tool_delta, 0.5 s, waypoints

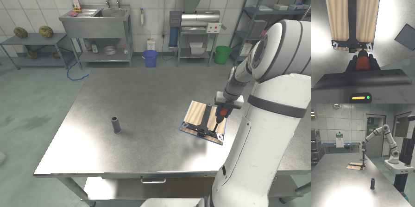R 331 552 507, -1 100 0, 96 1 -28, 36. Base. Head 0 43. Camera 731, 0 69 73, 100 0 0

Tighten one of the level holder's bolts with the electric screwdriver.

R499499503499499500464 B500500500
